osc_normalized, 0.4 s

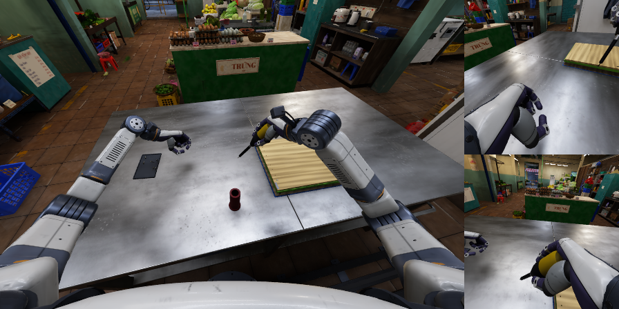R 540 -89 225, 13 53 -84, 99 -6 11, 27, tips 15 24 124, 23 65 125, 5 67 125, -10 43 56, -22 42 51. L 609 209 85, -30 -44 -85, -84 55 1, 3, tips 18 -34 106, 18 -61 108, 6 -44 74, -10 -41 66, -21 -39 59. Base. Head 0 48. Camera 129 0 597, 67 0 -74, 0 -100 0

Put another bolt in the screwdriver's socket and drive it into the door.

[-0.049, -0.217, -0.017, -0.286, 0.042, 0.149, 0.76, 0.000, 0.000, 0.000, 0.000, 0.000, 0.000, 0.000, 0.000, 0.000, 0.000, 0.000, 0.000, 0.000, 0.000, 0.000, 0.038, 0.534, -0.069, 0.224, -0.216, -0.310, 0.93, 0.000, 0.000, 0.000, 0.000, 0.000, 0.000, 0.000, 0.000, 0.000, 0.000, 0.000, 0.000, 0.000, 0.000, 0.000, 0.000, 0.000, 0.000, 0.000, 0.000]
